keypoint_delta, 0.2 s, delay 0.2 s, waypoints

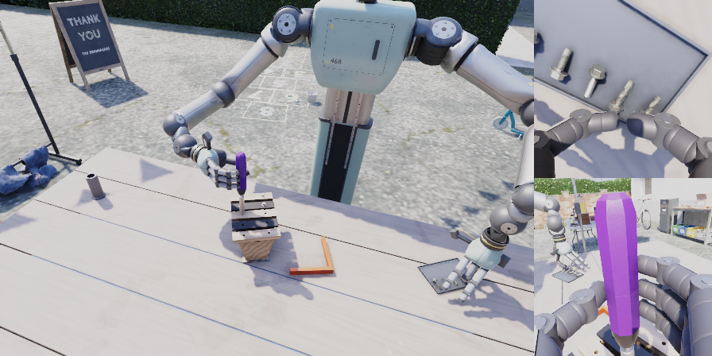R -63 537 702, 78 -1 -63, -63 -2 -78, 21, tips 0 -21 144, 23 18 146, 0 18 146, -23 18 146. L 618 783 555, -3 100 -2, 78 3 63, 5, tips 0 12 129, 23 -103 129, 0 -10 131, -23 -102 130. Base. Camera 807, 2 61 79, 100 -3 0

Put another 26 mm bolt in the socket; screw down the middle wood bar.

R500505500490502489509503512t500531484i500482493m500482493r500482493 L499501499504499504497499498t500500500i500500500m500500500r500500500 B500500500
